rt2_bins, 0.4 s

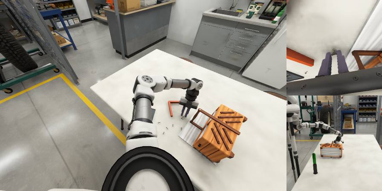R 666 -237 26, -44 13 -89, -29 -96 1, 15. Base. Head 5 49. Camera 248 7 682, 65 6 -76, 9 -100 0

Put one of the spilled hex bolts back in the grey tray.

0 128 128 120 128 129 127 220 128 128 128 128 128
